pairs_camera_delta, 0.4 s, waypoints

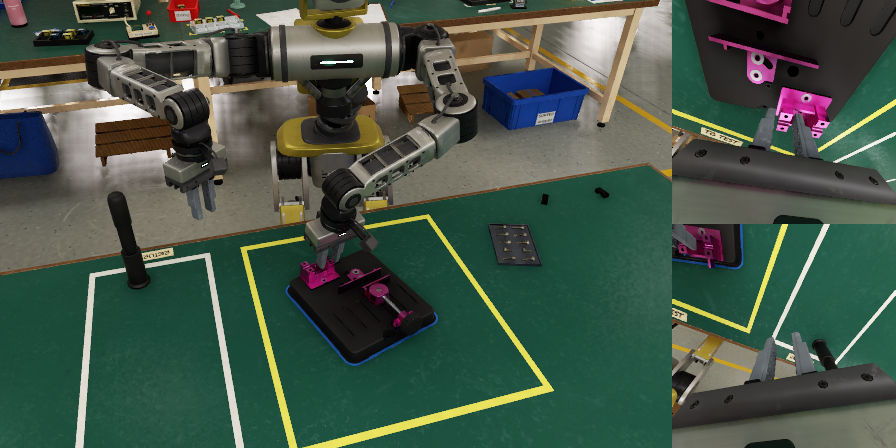R -254 -29 1107, 0 80 60, -59 48 -65, 23. L -16 72 1206, -14 65 75, -83 33 -44, 25. Base. Camera 841, 0 -80 -60

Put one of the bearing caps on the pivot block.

R: position x=+0 y=+0 z=+0 | L: position x=+28 y=-27 z=-11 rotation rx=+0.1 ry=-0.3 rz=-0.3 | base forward=+0 left=+0 turn_left=+0.0
